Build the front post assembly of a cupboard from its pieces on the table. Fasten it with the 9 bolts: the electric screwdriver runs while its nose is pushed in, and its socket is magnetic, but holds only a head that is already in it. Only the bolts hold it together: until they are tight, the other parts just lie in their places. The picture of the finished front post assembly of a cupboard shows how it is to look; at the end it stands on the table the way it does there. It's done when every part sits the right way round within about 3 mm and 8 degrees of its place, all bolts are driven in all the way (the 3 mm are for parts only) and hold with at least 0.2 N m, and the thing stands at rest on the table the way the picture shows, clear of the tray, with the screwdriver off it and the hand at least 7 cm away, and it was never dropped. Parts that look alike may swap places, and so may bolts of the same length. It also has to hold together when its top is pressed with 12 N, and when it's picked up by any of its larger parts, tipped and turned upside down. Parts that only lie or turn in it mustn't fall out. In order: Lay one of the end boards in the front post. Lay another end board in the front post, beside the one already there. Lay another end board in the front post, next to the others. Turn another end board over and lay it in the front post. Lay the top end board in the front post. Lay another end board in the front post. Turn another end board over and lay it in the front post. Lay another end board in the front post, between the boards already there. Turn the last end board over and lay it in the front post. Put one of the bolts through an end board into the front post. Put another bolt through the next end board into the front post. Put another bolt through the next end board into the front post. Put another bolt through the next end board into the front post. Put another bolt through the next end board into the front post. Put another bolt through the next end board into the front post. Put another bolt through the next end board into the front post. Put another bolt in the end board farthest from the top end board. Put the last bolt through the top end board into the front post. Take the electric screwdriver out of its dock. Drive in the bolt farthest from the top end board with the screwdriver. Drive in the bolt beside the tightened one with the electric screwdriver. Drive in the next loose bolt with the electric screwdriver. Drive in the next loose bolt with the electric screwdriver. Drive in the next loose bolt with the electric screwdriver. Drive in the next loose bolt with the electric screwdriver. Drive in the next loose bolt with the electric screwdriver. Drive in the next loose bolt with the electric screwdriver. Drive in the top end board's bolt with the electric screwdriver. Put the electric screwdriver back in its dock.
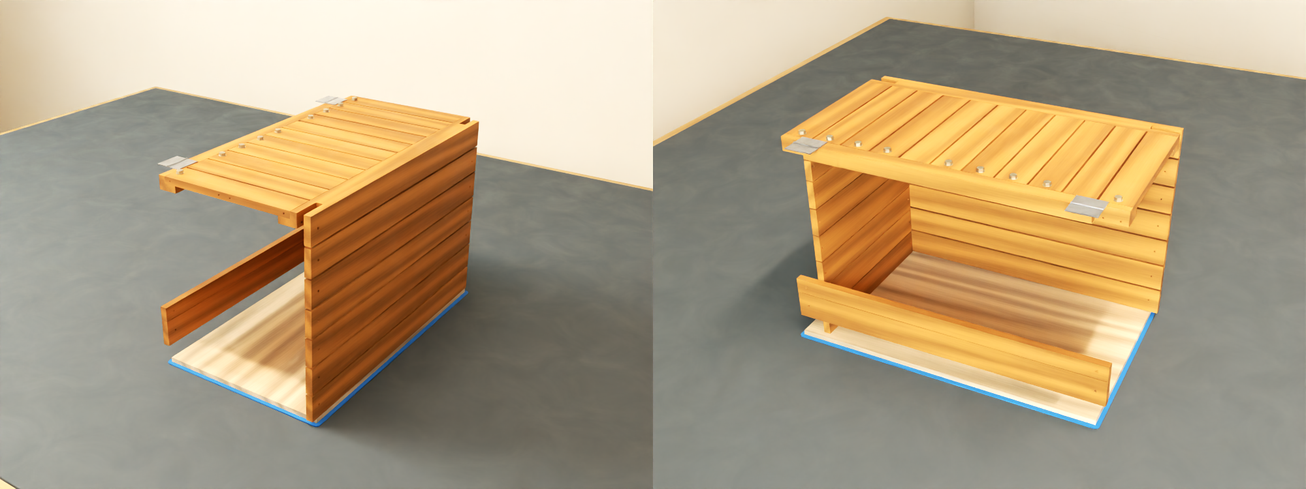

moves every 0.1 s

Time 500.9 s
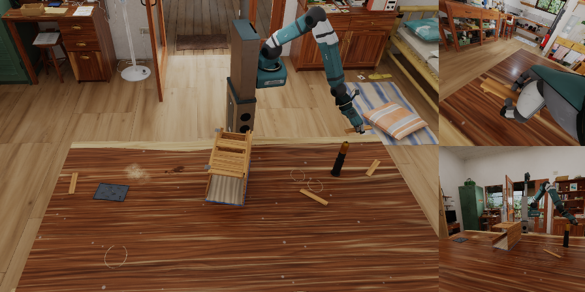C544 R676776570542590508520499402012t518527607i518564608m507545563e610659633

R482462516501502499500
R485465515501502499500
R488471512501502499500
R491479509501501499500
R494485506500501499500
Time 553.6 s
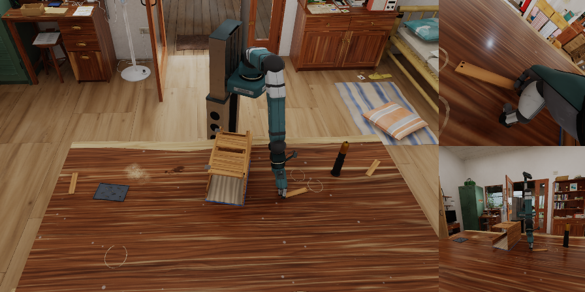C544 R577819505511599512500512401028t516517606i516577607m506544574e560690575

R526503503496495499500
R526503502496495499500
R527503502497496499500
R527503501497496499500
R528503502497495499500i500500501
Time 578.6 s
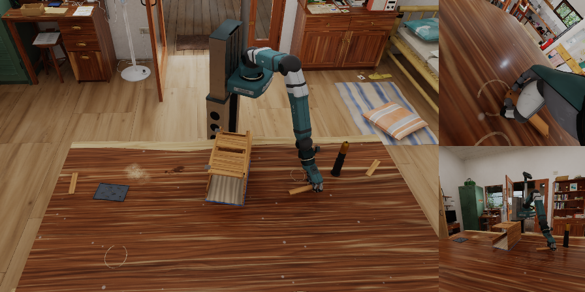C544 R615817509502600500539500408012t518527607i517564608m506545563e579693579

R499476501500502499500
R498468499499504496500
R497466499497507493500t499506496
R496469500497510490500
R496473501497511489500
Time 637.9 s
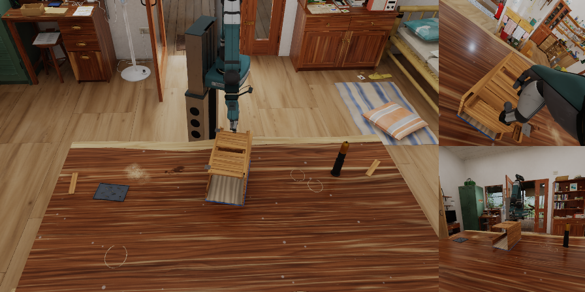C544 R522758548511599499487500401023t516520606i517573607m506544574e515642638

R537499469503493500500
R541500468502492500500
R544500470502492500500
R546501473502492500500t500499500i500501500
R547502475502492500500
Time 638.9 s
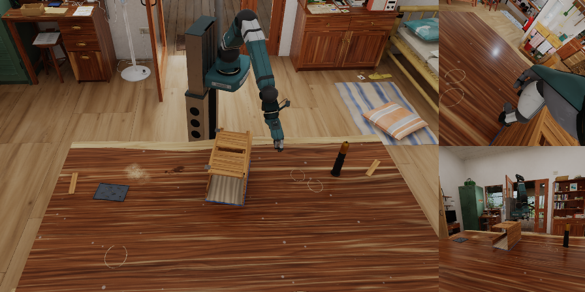C544 R568759520509599511515510402026t517518606i516576607m506544574e532658613

R552499487501493500500
R554500488501493500500i500501500
R554502489501493500500
R552503491501494500500t499499500
R547502494501494500500
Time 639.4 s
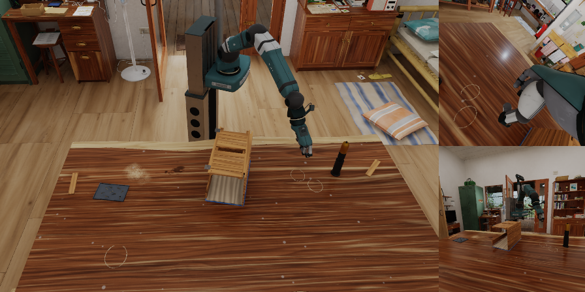C544 R595759513507599516528513405028t516517606i516577607m506544574e544671605

R540501496501495500500
R531501498501496500500
R522501500500497500500
R511501500
hold
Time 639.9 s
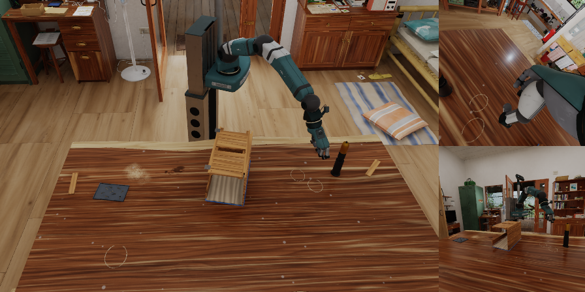C544 R610760511505598517534515407028t516517607i516577607m506544574e551681602

hold
hold
hold
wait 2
R502499501 B505500504
R507499505500499500500 B517500515
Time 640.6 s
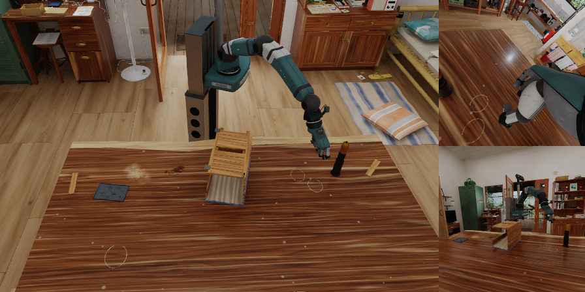C544 R611760512505598517534514407028t516517607i516577607m506544574e552680602

R518501512500497500500 B532501527
R526502517500495501500 B545501537
R524501518500495501500 B554502544
R519500517500496500500 B558502549
R514500514 B558503550
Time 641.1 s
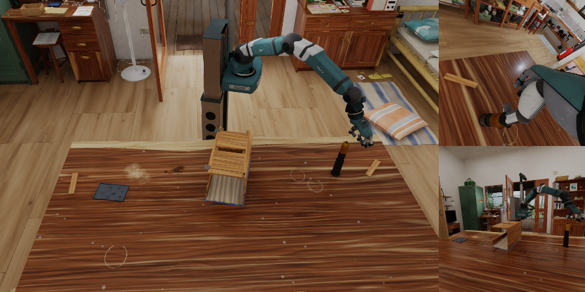C544 R666760532501598518554515417028t516517607i516577607m506544574e589680607

R507500508500499500500 B553502546
R499499500500500500500 B544502538
R490499489500502500500 B532501527
R483499481500504500500 B517500514
R479499475500505500500
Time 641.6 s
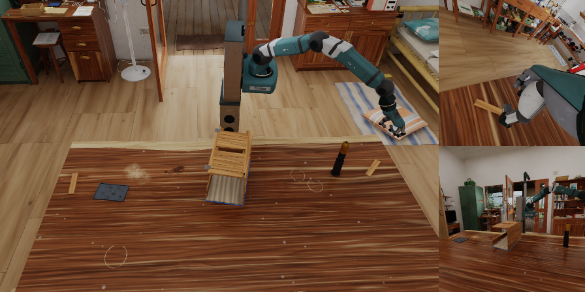C544 R700760545499598518562515423028t516517607i516577607m506544574e615680612

R479498477500505499500
R486499485
R495500493500501500500
hold
R498500498
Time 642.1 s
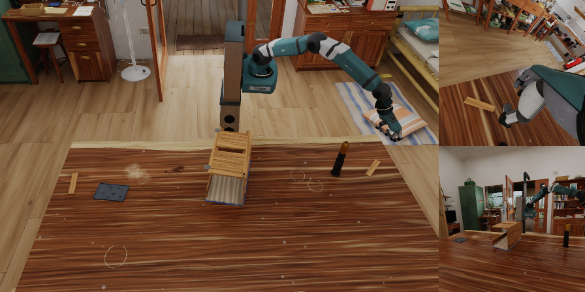C544 R694760538500598518558515420028t516517607i516577607m506544574e612680609

R498500499500500500500
R499500499
hold
R499500498
R500500500
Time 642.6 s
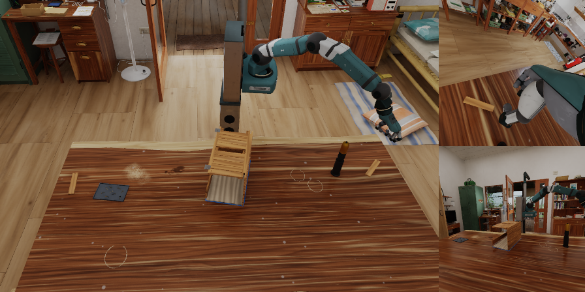C544 R693760537500598518558515420028t516517607i516577607m506544574e612680609

hold
hold
hold
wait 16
R500504500
R500514500
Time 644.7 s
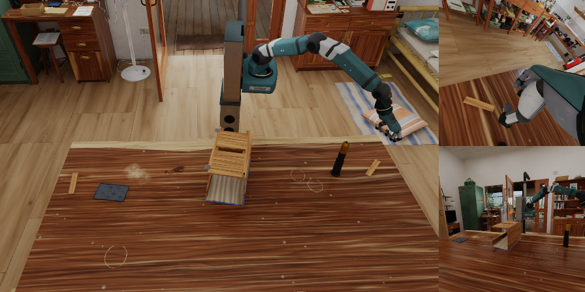C544 R693760538500598518558515420028t516517607i516577607m506544574e612681609

R499525499
R498534498
R497541497500501500500
R496547498
R496551498
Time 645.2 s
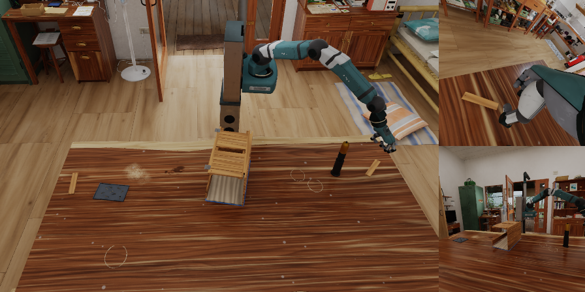C544 R692779537500598518557515419028t516517607i516577607m506544574e615688605

R498553497
R500552497
R499551497
R498546497500501499500
R499538498
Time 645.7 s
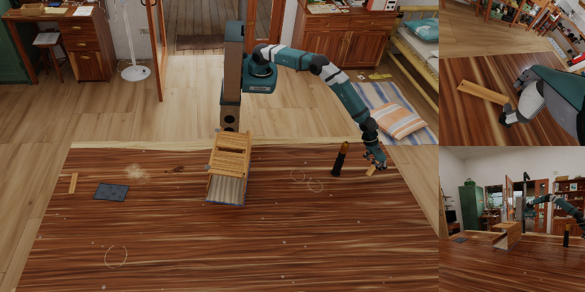C544 R691807535500598518557515419028t516517607i516577607m506544574e618706601

R500529500
R500521500
R499516500
R498513500500500500500
R497509502
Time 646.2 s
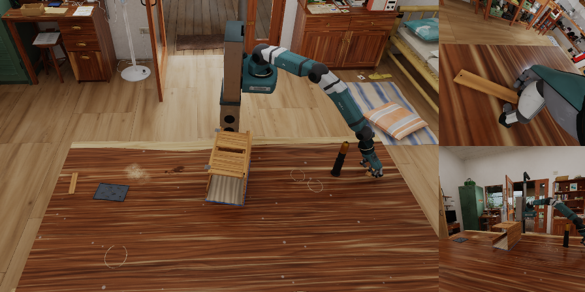C544 R691818535500598518556515419028t516517607i516577607m506544574e619715600

R492504506
R488500508
R487499508
R492500509499500499500
R504501509498498498500
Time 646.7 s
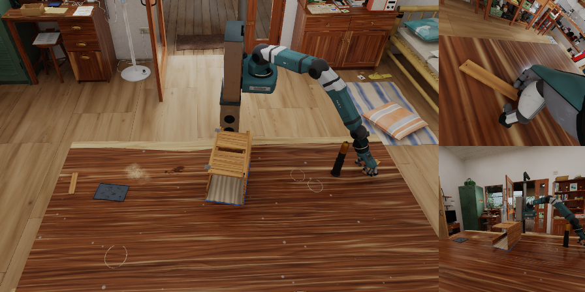C544 R686819539501599517556514419028t516517607i516577607m506544574e618708600

R513501509496496497500
R517501509495496496500
R517501510495496496500
R517502510495496496500
R514503508496496497500
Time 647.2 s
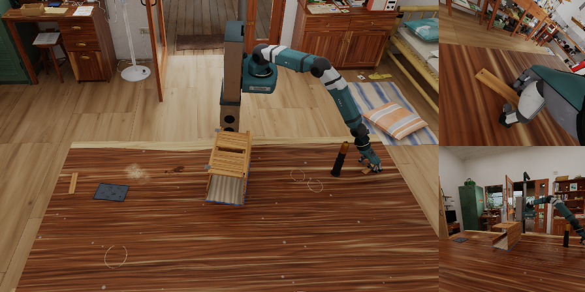C544 R695820544506599509563503422028t516517607i516577607m506544574e621709604

R510505505498498498500
R506504503499499498500
hold
hold
R500502500500500500500
Rt501499500
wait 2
Rt502499500
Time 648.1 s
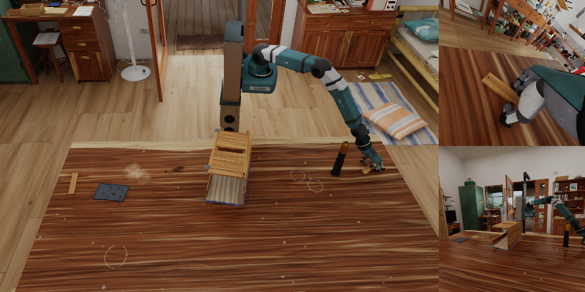C544 R698821545508599507565500424028t516517607i516577607m506544574e622710604

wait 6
Rt502498501
Rt501498501
hold
hold
hold
Rt501499500
hold
hold
hold
Rt501506500i501493501
Rt501511500i501488501
Rt501512499i501488500
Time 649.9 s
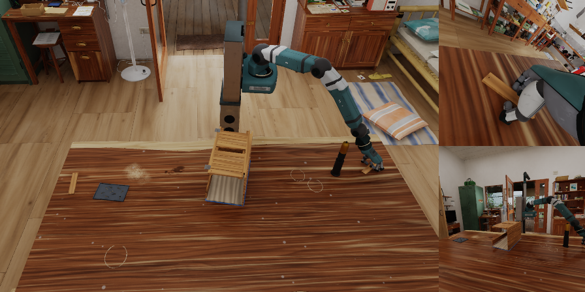C544 R698821545508599507565500424018t517523607i517568608m506544574e622710604

Rt501509500i501495500
Ri501495500
Rt499493500i500498499
Rt499495499i500496498m500500498
Rt500498499i501495497m500500497
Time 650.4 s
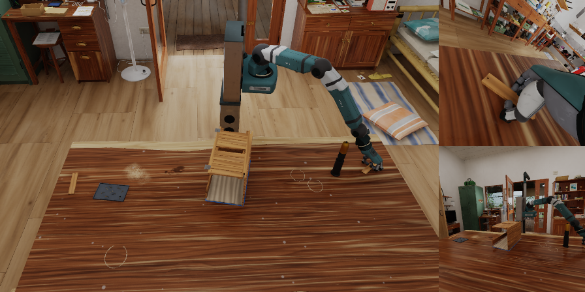C544 R698821545508599507565500424015t517524606i518563607m506544573e622711604

Rm500500497
Rt500504500i501495499m500500497
Rt500504499i501495499m500500497
Rt500504499i501494499m500500497
Ri501493498m500500497
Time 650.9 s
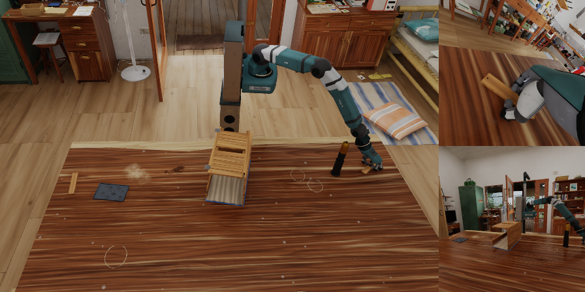C544 R697821545508599507565500424013t517526606i518563608m506544568e622710604

Rm500500497
Rm500500497
Rm500500497
Rm500501498
Rm500501498
Rm500501499
hold
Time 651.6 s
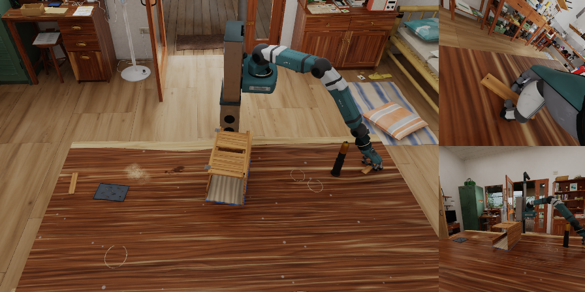C544 R697821545508599507565500424013t517526607i518563608m506545563e622710604

hold
hold
hold
Ri501493497
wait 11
R500500499
R500498499
R500495500
R500491500
R499486500
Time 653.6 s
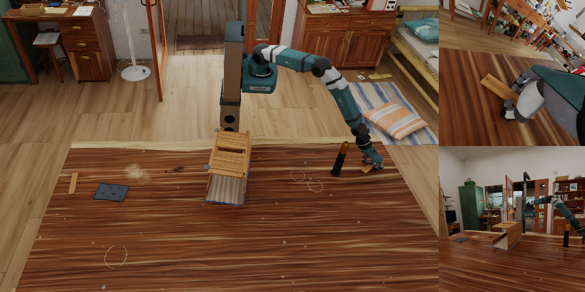C544 R697819545508599507565500424013t517526607i518563608m506545563e622709605

R497480498500500501500
R493472494500498503500
R487468490499497505500
R481467486499495507500
R477466483499494509500
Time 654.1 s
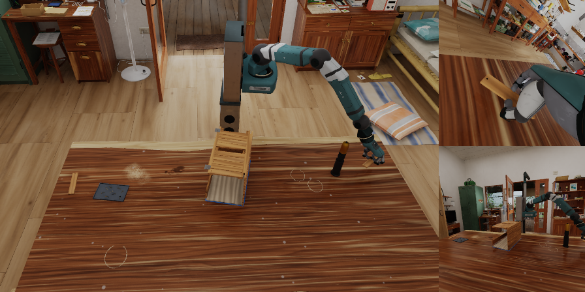C544 R692805541501600506568503426013t517526607i518563608m506545563e618697604

R475463481499494509500
R475462481499493509500
R475461480500493510500
R476461480500493509500
R475461481500493509500
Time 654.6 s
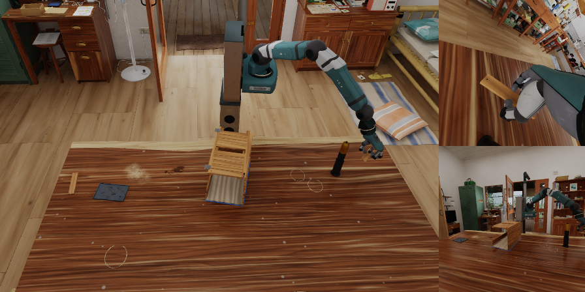C544 R678784531484599503575514435013t518526607i518563608m506545563e610686603

R474462484501493509500
R472461485501493509500
R470460486501492509500
R469461486502492509500
R469464486502492508500
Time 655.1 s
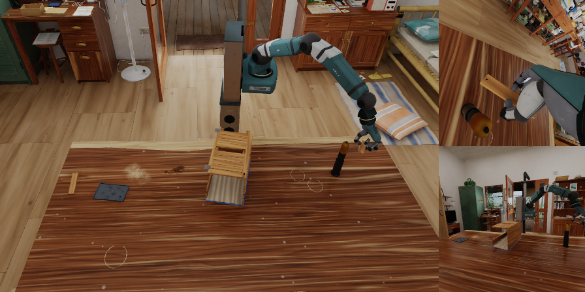C544 R662763524469595502580527447013t518526607i518563608m506545563e603678602

R465469485502490509500
R459474484503489510500
R456480483504488510500
R454487482505488510500
R452494484506487510500
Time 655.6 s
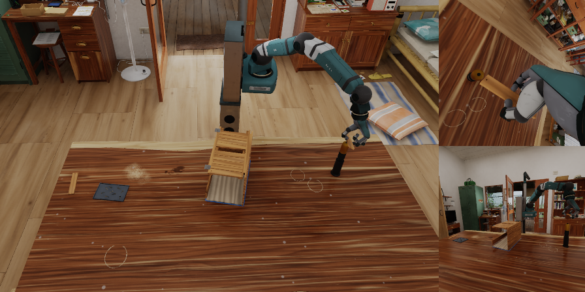C544 R640750516453588499583544466013t518526607i518563608m506545563e595677598

R450499486507486509500
R450501488507486508500
R451501488508486507500
R451501490509486506500
R450502492509486505500
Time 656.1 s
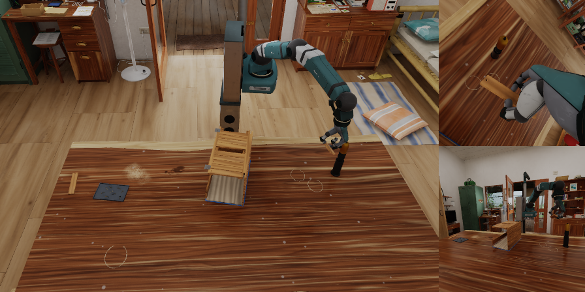C544 R613750510442581497581558495013t518526607i518563608m506545563e587681591

R450501494509485504500
R451500496510485503500
R450500498511486502500
R449499500511486501500
R449499503511486499500
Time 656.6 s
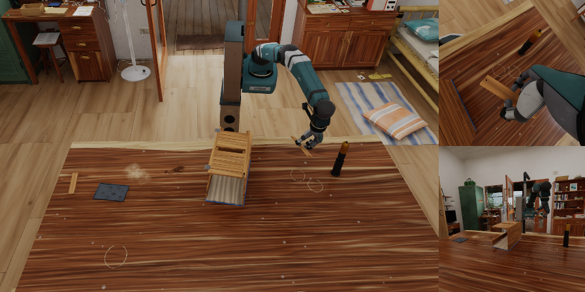C544 R585750509439579495576559528013t518526607i518563608m506545563e576684586

R450500506511486498500
R452501508511486497500
R453502510511487496500
R454504512511487495500
R455506513511487494500
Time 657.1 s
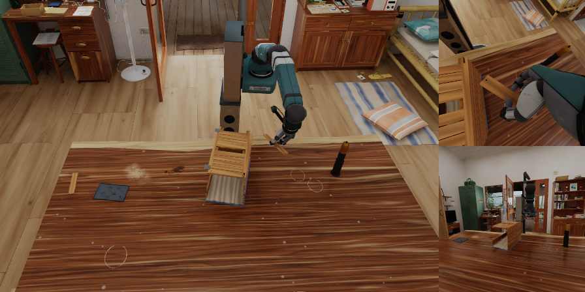C544 R559751514446584496568546557013t518526607i518563608m506545563e564684585

R455507513511488493500
R456507512511489492500
R457508513511489490500i501493496
R458509516510489489500
R459509517509490488500
